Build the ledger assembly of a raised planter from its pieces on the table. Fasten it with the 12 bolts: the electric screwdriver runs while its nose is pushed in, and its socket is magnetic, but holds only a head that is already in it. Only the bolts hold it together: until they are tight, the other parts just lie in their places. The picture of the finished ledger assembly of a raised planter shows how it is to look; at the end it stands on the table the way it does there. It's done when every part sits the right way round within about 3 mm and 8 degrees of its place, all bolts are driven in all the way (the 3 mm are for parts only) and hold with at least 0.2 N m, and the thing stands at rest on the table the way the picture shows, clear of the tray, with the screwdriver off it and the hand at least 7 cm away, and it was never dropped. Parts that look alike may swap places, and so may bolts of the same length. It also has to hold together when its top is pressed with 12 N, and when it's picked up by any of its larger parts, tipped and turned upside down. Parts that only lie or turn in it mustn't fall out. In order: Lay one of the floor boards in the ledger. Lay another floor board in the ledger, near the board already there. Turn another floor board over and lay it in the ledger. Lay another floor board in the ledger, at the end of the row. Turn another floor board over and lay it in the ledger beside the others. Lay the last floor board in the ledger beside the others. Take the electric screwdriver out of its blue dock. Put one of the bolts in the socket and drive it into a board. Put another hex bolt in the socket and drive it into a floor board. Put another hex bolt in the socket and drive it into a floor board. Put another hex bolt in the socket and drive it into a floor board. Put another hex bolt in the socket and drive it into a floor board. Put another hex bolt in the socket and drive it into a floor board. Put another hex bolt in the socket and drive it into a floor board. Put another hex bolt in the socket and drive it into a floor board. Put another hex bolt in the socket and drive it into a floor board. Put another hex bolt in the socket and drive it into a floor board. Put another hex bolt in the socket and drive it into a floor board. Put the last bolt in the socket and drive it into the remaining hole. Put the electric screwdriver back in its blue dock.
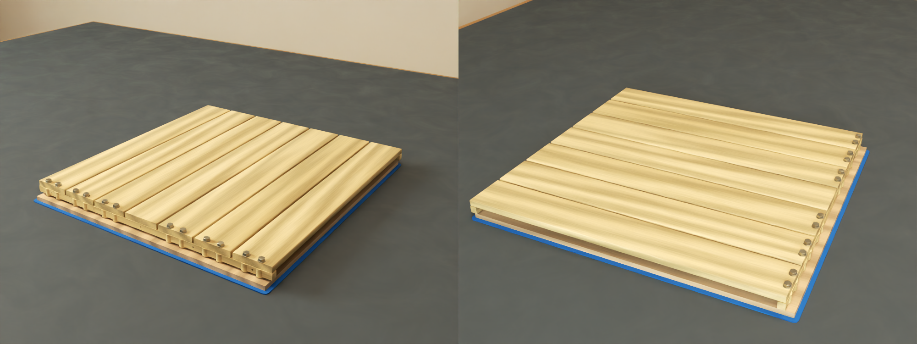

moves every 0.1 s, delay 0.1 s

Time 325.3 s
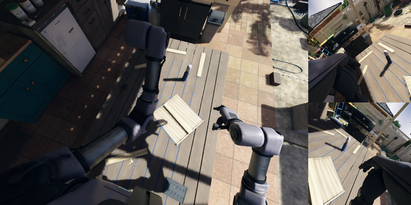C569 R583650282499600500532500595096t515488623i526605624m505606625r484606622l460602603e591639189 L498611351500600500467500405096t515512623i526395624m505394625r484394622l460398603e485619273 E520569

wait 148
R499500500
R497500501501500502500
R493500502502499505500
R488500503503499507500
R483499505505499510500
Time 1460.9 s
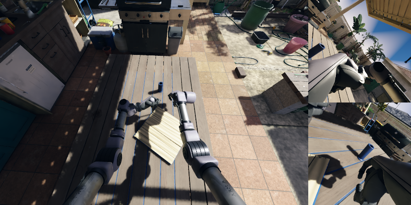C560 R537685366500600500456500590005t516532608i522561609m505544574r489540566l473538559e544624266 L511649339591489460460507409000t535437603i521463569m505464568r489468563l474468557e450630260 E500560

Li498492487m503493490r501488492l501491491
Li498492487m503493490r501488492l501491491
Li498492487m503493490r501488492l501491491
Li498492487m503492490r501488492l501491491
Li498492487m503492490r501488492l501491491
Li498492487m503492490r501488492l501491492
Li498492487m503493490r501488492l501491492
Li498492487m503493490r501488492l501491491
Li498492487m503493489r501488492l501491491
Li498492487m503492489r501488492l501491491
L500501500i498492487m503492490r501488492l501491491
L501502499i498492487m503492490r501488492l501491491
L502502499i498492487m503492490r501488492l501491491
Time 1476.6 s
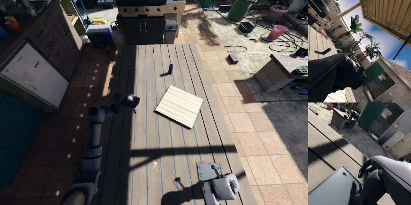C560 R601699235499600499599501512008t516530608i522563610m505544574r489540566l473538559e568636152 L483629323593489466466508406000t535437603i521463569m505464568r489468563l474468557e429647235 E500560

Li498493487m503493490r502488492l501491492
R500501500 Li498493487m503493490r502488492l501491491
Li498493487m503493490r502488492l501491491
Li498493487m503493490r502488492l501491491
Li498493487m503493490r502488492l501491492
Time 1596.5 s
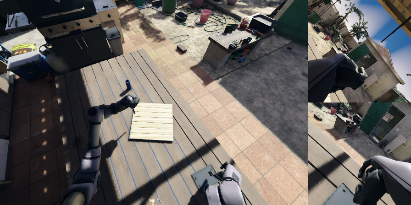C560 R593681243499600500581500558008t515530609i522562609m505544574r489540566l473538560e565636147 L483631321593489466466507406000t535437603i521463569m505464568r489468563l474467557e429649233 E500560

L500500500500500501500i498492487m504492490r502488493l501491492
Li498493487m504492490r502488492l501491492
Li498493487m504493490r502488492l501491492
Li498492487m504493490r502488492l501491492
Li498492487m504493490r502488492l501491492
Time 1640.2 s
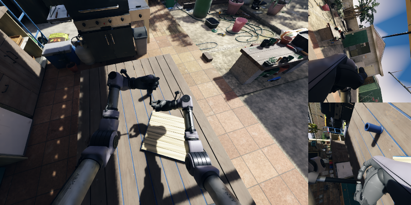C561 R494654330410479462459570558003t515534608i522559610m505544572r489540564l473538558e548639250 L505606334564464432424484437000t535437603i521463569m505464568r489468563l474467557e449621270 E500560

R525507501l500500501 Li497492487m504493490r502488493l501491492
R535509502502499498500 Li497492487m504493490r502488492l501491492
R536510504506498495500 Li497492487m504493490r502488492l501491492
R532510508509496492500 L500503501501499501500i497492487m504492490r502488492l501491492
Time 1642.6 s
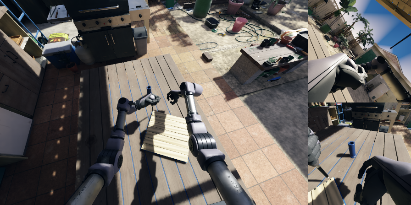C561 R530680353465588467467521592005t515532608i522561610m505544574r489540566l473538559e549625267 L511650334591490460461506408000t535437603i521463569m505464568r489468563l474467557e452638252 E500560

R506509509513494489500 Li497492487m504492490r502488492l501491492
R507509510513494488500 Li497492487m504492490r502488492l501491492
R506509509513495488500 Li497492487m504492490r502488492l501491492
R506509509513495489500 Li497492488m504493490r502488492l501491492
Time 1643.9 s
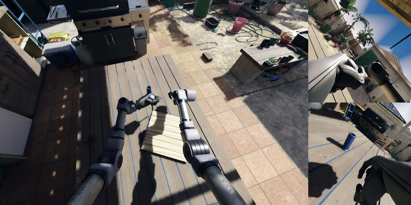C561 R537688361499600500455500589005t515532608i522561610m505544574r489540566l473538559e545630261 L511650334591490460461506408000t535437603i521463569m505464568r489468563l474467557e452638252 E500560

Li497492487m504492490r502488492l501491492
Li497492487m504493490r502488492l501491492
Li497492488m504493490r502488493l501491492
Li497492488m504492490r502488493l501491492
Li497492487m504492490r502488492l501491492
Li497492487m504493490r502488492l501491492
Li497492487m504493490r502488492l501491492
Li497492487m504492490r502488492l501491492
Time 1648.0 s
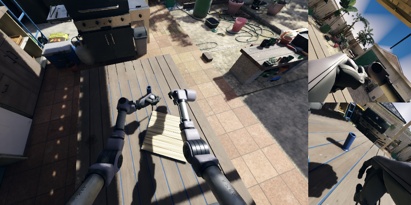C561 R537688361499600500455500589005t515532608i522561610m505544574r489540566l473538559e545630261 L511650334591490460461506408000t535437603i521463569m505464568r489468563l474467557e452638252 E500560

Li497492487m504492490r502488493l501491493
Li497492487m504492490r502488493l501491493
Li497492487m504493490r502488492l501491492
Li497492487m504493490r502488492l501491492
Li497492487m504493490r502488492l501491492
Li497492487m504493490r502488492l501491492
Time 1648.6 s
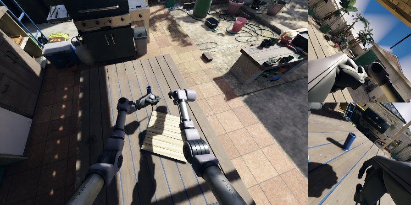C561 R537688361499600500455500589005t515532608i522561610m505544574r489540566l473538559e545630261 L511650334591490460461506408000t535437603i521463569m505464568r489468563l474467557e452638252 E500560

Li497492487m504493490r502488492l501491492
Li497492487m504493490r502488492l501491492
Li497492487m504493490r502488492l501491492
Li497492487m504493490r502488492l501491492
Li497492487m504493490r502488492l501491492
Li497492487m504493490r502488492l501491492
Li497492487m504493490r502488492l501491492
Li497492487m504493490r502488492l501491492
L501502501i497492487m504493490r502488492l501491492
L502505501i497492487m504493490r502488492l501491492
L502506501i497492487m504493490r502488492l501491492
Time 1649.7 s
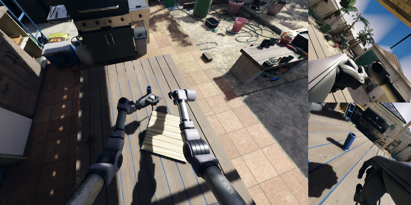C561 R537688361499600500455500589005t515532608i522561610m505544574r489540566l473538559e545630261 L512651334591490460461506408000t535437603i521463569m505464568r489468563l474467557e452638253 E500560

L501506501i497492487m504493490r502488492l501491492
Li497492487m504493490r502488492l501491492
L500501500i497492487m504493490r502488492l501491492
Li497492487m504493490r502488492l501491492
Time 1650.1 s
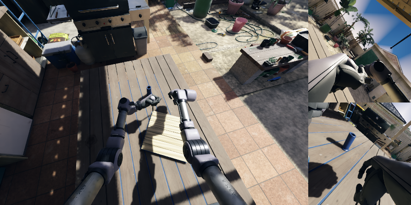C561 R537688361499600500455500589005t515532608i522561610m505544574r489540566l473538559e545630261 L512653334591490460461506408000t535437603i521463569m505464568r489468563l474467557e452637254 E500560

Li497492487m504493490r502488492l501491492
Li497492487m504493490r502488492l501491492
Li497492487m504493490r502488492l501491492
Li497492487m504493490r502488492l501491492
Li497492487m504493490r502488492l501491492
Li497492487m504493490r502488492l501491492
Li497492487m504493490r502488492l501491492
Li497492487m504493490r502488492l501491492
Li497492487m504493490r502488492l501491491
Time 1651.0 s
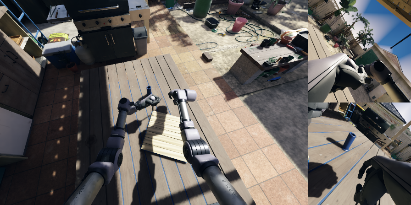C561 R537688361499600500455500589005t515532608i522561610m505544574r489540566l473538559e545630261 L512653334591490460461506408000t535437603i521463569m505464568r489468563l474467557e452637254 E500560

Li497492487m504493490r502488492l501492491
Li497492488m504493490r502488492l501491492
Li497492488m504492490r502488492l501491492
Li497492488m504492490r502488493l501491492
Li497492487m504493490r502488493l501491492
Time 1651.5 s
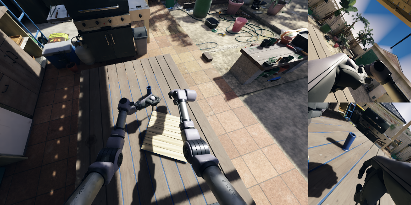C561 R537688361499600500455500589005t515532608i522561610m505544574r489540566l473538559e545630261 L512653334591490460461506408000t535437603i521463569m505464568r489468563l474467557e452637254 E500560

Li497492487m504493490r502488493l501491492
Li497492487m504493490r502488492l501491492
L499500500i497492487m504492490r502488492l501491492
Li497492487m504492490r502488492l501491492
Li497492488m504492490r502488492l501491492
Li497492488m504493490r502488493l501491492
Li497492487m504493490r502488493l501491492
Li497492487m504493490r502488493l501491492
Li497492487m504492490r502488492l501491492
Li497492487m504492490r502488492l501491492
Li497492487m504492490r502488492l501491492
Li497492488m504493490r502488492l501491492
Li497492488m504493490r502488492l501491492
Li497492487m504492490r502488493l501491493
Li497492487m504492490r502488493l501491493
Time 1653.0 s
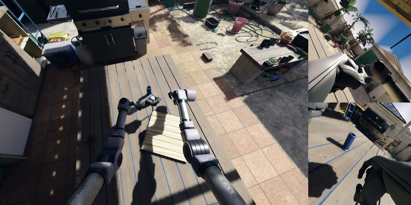C561 R537688361499600500455500589005t515532608i522561610m505544574r489540566l473538559e545630261 L512653334591490460461506408000t535437603i521463569m505464568r489468563l474467557e451637254 E500560

Li497492487m504492490r502488493l501491493
Li497492487m504493490r502488492l501491492
Li497492487m504493490r502488492l501491492
Li497492487m504493490r502488492l501491492
Li497492487m504493490r502488492l501491492
R500501500 L500501500i497492487m504493490r502488492l501491492
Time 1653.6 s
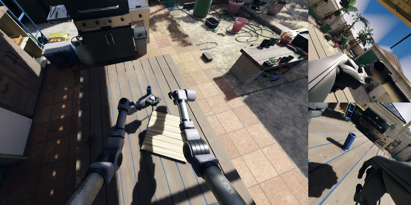C561 R537688361499600500455500589005t515532608i522561610m505544574r489540566l473538559e545630261 L512653334591490460461506408000t535437603i521463569m505464568r489468563l474467557e451637254 E500560

R500504500e500503500 L500503500i497492487m504493490r502488492l501491492e500503501
R500507500e500507500 L500505501i497492487m504493490r502488492l501491492e500506501
R500507501e500508500 L500507501i497492487m504493490r502488492l501491492e500508500
R500506501 L500507500i497492487m504493490r502488492l501491492e500508500
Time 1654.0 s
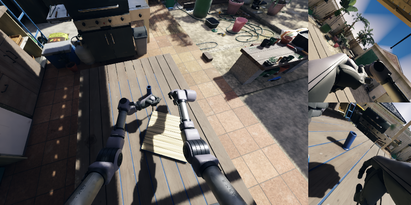C561 R537689361499600500455500589005t515532608i522561610m505544574r489540566l473538559e545630261 L512654334591489460461506408000t535437603i521463569m505464568r489468563l474467557e451637254 E500560

R500504501 L499504500i497492487m504493490r502488492l501491492
R500498500 L500499500i497492487m504493490r502488492l501491492
Li497492487m504493490r502488492l501491492
Li497492487m504492490r502488492l501491492
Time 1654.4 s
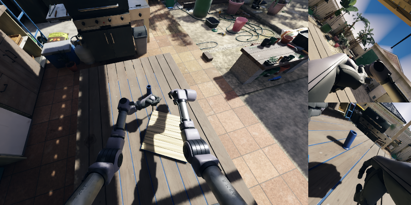C560 R536685363499600500455499589005t515532608i522561610m505544574r489540566l473538559e543627263 L511650335591490460461506408000t535437603i521463569m505464568r489468563l474467557e450634255 E500560

Li497492487m504492490r502488492l501491492
Li497492487m504493490r502488492l501491492
Li497492487m504493490r502488492l501491492
Li497492487m504493490r502488492l501491492
Li497492487m504493490r502488492l501491492
Li497492487m504493490r502488492l501491492
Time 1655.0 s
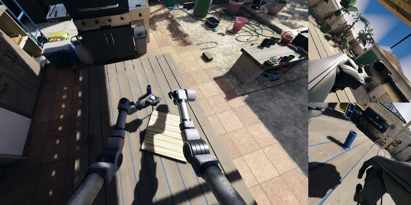C560 R536685363499600500455500589005t515532608i522561610m505544574r489540566l473538559e543627263 L511650335591489460461506408000t535437603i521463569m505464568r489468563l474467557e450634255 E500560

Li497492487m504493490r502488492l501491492
Li497492487m504493490r502488492l501491492
L500502500i497492487m504493490r502488492l501491492
L500504500i497492487m504492490r502488492l501491492
L500507499i497492487m504493490r502488492l501491492
Li497492488m504493490r502488492l501491492
Li497492488m504493490r502488492l501491492
L499504498i497492487m504493490r502488492l501491491
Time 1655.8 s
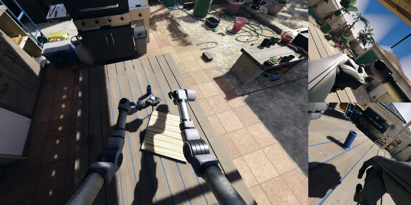C560 R536685363499600500455500589005t515532608i522561610m505544574r489540566l473538559e543627263 L511651335591490460461506408000t535437603i521463569m505464568r489468563l474467557e450634255 E500560

Li497492487m504493490r502488492l501491491
Li497492487m504493490r502488492l501491492
Li497492488m504492490r502488492l501491492
Li497492488m504492490r502488492l501491492
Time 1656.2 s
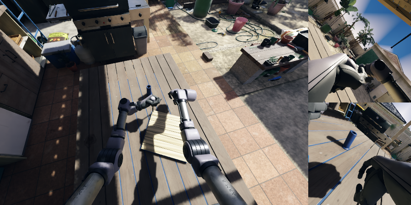C560 R536685363499600500455500589005t515532608i522561610m505544574r489540566l473538559e543627263 L511651335591490460461506408000t535437603i521463569m505464568r489468563l474467557e450634255 E500560

Li497492487m504493490r502488492l501491492
Li497492487m504493490r502488492l501491492
Li497492487m504493490r502488492l501491492
L499504499i497492487m504492490r502488492l501491492
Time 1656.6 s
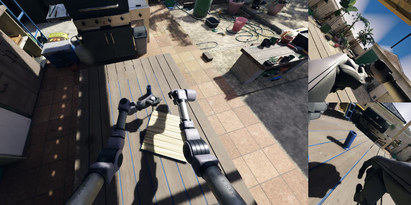C560 R536685363499600500455500589005t515532608i522561610m505544574r489540566l473538559e543627263 L511651335591490460461506408000t535437603i521463569m505464568r489468563l474467557e450634255 E500560

Li497492487m504492490r502488492l501491492
Li497492487m504493490r502488492l501491492
Li497492488m504493490r502488493l501491492
Li497492488m504493490r502488493l501491492
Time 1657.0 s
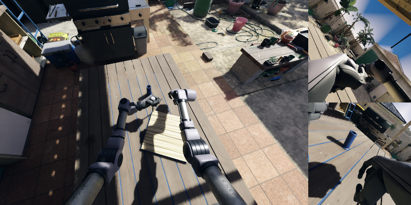C560 R536685363499600500455500589005t515532608i522561610m505544574r489540566l473538559e543627263 L511651335591490460461506408000t535437603i521463569m505464568r489468563l474467557e450634255 E500560

L498504499i497492487m504493490r502488492l501491492
Li497492487m504493490r502488492l501491492
Li497492487m504493490r502488492l501491492
Li497492487m504493490r502488492l501491492
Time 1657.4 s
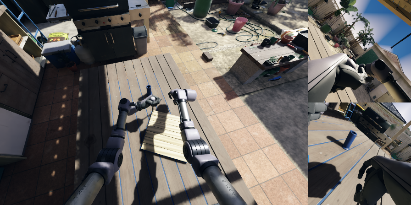C560 R536685363499600500455500589005t515532608i522561610m505544574r489540566l473538559e543627263 L511651335591490460461506408000t535437603i521463569m505464568r489468563l474467557e450634255 E500560

Li497492487m504493490r502488492l501491492
L499504499i497492487m504493490r502488492l501491492
Li497492487m504492490r502488492l501491492
Li497492487m504492490r502488492l501491492
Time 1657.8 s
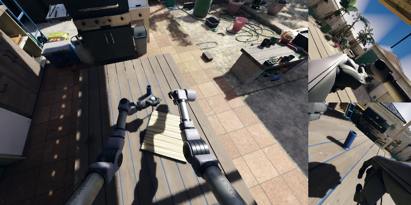C560 R536685363499600500455500589005t515532608i522561610m505544574r489540566l473538559e543627263 L511651335591490460461506408000t535437603i521463569m505464568r489468563l474467557e450634255 E500560

Li497492487m504493490r502488492l501491492
Li497492487m504493490r502488492l501491492
L499504499i497492487m504493490r502488492l501491492
Li497492487m504493490r502488492l501491492
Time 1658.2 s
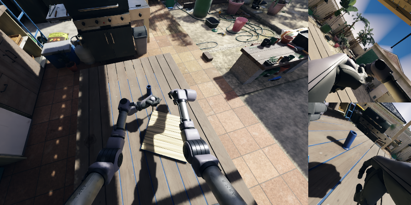C560 R536685363499600500455500589005t515532608i522561610m505544574r489540566l473538559e543627263 L511651335591490460461506408000t535437603i521463569m505464568r489468563l474467557e450634255 E500560

Li497492487m504492490r502488492l501491492
Li497492487m504492490r502488492l501491492
L499504499i497492487m504493490r502488493l501491492
Li497492488m504493490r502488493l501491492
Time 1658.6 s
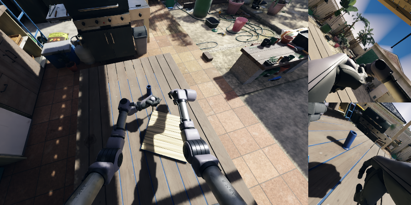C560 R536685363499600500455500589005t515532608i522561610m505544574r489540566l473538559e543627263 L511652335591490460461506408000t535437603i521463569m505464568r489468563l474467557e450634255 E500560

Li497492487m504493490r502488492l501491492
Li497492487m504493490r502488492l501491492
Li497492487m504493490r502488492l501491492
L498504499i497492487m504493490r502488492l501491492
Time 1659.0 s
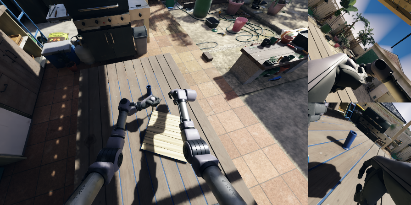C560 R536685363499600500455500589005t515532608i522561610m505544574r489540566l473538559e543627263 L511652335591490460461506408000t535437603i521463569m505464568r489468563l474467557e450634255 E500560

Li497492487m504493490r502488492l501491492
Li497493487m504493490r502488492l501491492
Li497493487m504493490r502488492l501491492
Li497492487m504493490r502488492l501491492
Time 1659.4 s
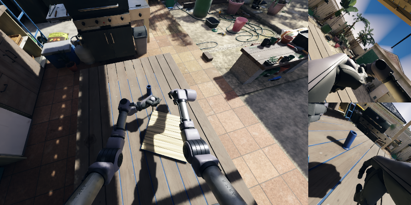C560 R536685363499600500455500589005t515532608i522561610m505544574r489540566l473538559e543627263 L511652335592490461461506408000t535437603i521463569m505464568r489468563l474467557e450634255 E500560

Li497492487m504493490r502488492l501491492
Li497492487m504493490r502488492l501491492
Li497492487m504493490r502488492l501491492
Li497492487m504493490r502488492l501491492
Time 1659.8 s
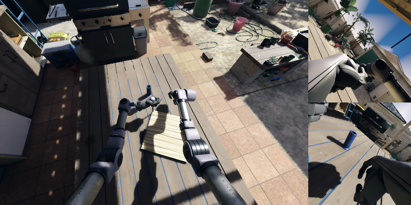C560 R536685363499600500455500589005t515532608i522561610m505544574r489540566l473538559e543627263 L511652335591490461461506408000t535437603i521463569m505464568r489468563l474467557e450634255 E500560

Li497492487m504493490r502488492l501491492
Li497492487m504493490r502488492l501491492
Li497492487m504493490r502488492l501491492
Li497492487m504493490r502488492l501491492
Li497492487m504493490r502488492l501491492
Li497492487m504493490r502488492l501491492
Li497492487m504493490r502488492l501491492
Li497492487m504493490r502488492l501491492
Li497492487m504493490r502488492l501491492
Li497492487m504493490r502488492l501491491
Li497492487m504493490r502488492l501491491
Li497492487m504493490r502488492l501491491
Li497492487m504493490r502488492l501491492
Li497492487m504493490r502488492l501491492
Li497492487m504493490r502488492l501491492
Li497492487m504493490r502488492l501491492
Li497492487m504493490r502488492l501491492
Li497492487m504493489r502488492l501491492
Li497492487m504493489r502488492l501491492
Li497492487m504493490r502488492l501491492
Li497492487m504493490r502488492l501491492
Li497492487m504493490r502488492l501491492
Li497492487m504493490r502488492l501491492
Li497492487m504493490r502488492l501491492
Li497492487m504493490r502488492l501491492
Li497492487m504492490r502488492l501491492
Li497492487m504492490r502488492l501491492
Li497492487m504492490r502488492l501491492
R501492497 L499500500i497492487m504493490r502488492l501491492
R502480494500499500500 L498495500i497492487m504493490r502488492l501491492
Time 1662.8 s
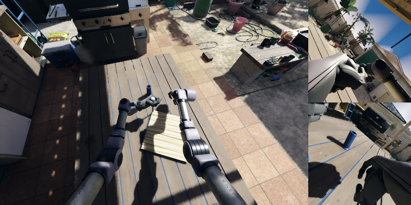C560 R536685363499600500455500589005t515532608i522561610m505544574r489540566l473538559e543627263 L511652335591490460461506408000t535437603i521463569m505464568r489468563l474467557e450634255 E500560

R505478483500496500500 L497487500i497492487m504493490r502488492l501491492
R509484469500492500500 L496476500i497492488m504492490r502488492l501491492
R512492457500490500500t500499500 L489471494i497492488m504492490r502488492l501491492
R514497453499489500500 L477471487500499500500i497492487m504492490r502488492l501491492
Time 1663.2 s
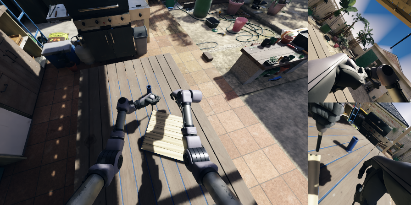C560 R539676353499600501448499585005t515532608i522561610m505544574r489540566l473538559e544634255 L509644335591490460461506408000t535437603i521463569m505464568r489468563l474467557e450636253 E500560

R513499454499489500500 L467473483500498500500i497492487m504493490r502488492l501491492
R513499454499489500500 L462475483501498499500i497492487m504493490r502488492l501491492
R514500452499489500500i500501500 L462477482501498499500i497492488m504492490r502488492l501491492
R515500452499489501500 L463478482500498499500i497492488m504492490r502488492l501491492
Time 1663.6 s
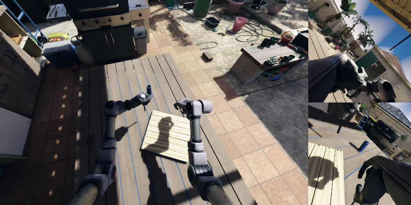C560 R545676332500600501435499576006t515532608i522561610m505544574r489540566l473538559e550644240 L495633328592490463464507407000t535437603i521463569m505464568r489468563l474467557e442643242 E500560

R516500452499488501500 L465478483i497492488m504492490r502488492l501491492
R515501453499489500500 L470481486501499499500i497492487m504492490r502488492l501491492
R515501454499489500500 L481487492i497492487m504492490r502488492l501491492
R514501455499489500500 L493495497i497492487m504492490r502488492l501491492
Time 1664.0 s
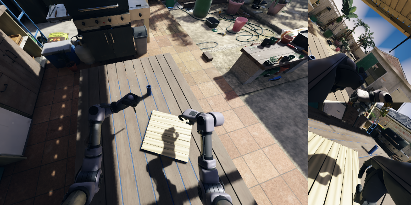C560 R551675312500600501424499565007t515531608i522562610m505544574r489540566l473538559e560650224 L481624321593490466466508406000t535437603i521463569m505464568r489468563l474467557e428645234 E500560

R515500455499489500500 Li497492488m504492490r502488492l501491492
R514500455499489501500 Li497492488m504492490r502488492l501491492
R514499455499489501500t500499500 Li497492488m504492490r502488492l501491492
R514500454499489500500 Li497492487m504492490r502488492l501491492
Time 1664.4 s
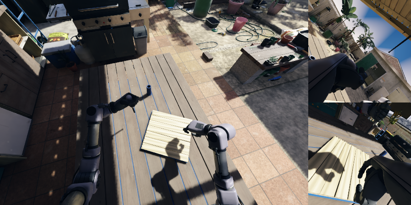C560 R557675292500600501414499551007t515531608i522562610m505544574r489540566l473538559e575650207 L480624321593489465466508406000t535437603i521463569m505464568r489468563l474467557e426645233 E500560

R514501454499489500500 Li497492487m504492490r502488492l501491492
R514501452499489501500 L500499500i497492487m504492490r502488492l501491492
R514500454500490501500 Li497492488m504492490r502488492l501491492
R512500460500491501500 Li497492488m504492490r502488492l501491492
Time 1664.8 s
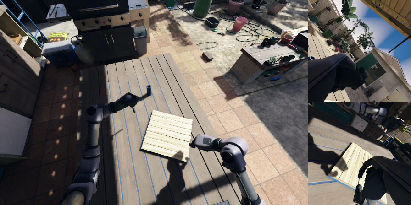C560 R564675268500600501406500535007t515531608i522562610m505544574r489540566l473538559e606633184 L480624321593489465466508406000t535437603i521463569m505464568r489468563l474467557e426645233 E500560

R507500473499494501500 Li497492488m504492490r502488492l501491492
R503500488 Li497492487m504492490r502488492l501491492
Li497492487m504492490r502488492l501491492
Li497492487m504492490r502488492l501491492
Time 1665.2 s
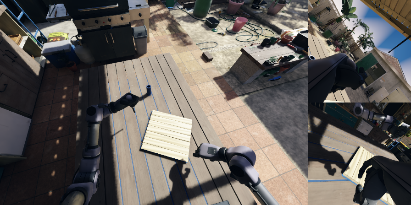C560 R566675261500600500405500530007t515531608i522562610m505544574r489540566l473538559e617622181 L480624321593489465466508406000t535437603i521463569m505464568r489468563l474467557e426645233 E500560

Li497492488m504492490r502488493l501491492
L500500500i497492488m504492490r502488493l501491492
Li497492488m504492490r502488492l501491492 B496499503
Li497492487m504492490r502488492l501491492 B489497509
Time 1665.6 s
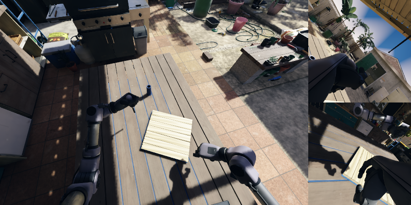C560 R566675261499600500405500530007t515531608i522562610m505544574r489540566l473538559e617622181 L480624321593489465466508406000t535437603i521463569m505464568r489468563l474467557e426645233 E500560

Li497492487m504492490r502488492l501491492 B481495516
Li497492487m504492490r502488492l501491492 B473493523
Li497492487m504492490r502488492l501491492 B466491529
Li497492487m504492490r502488492l501491492 B459489534
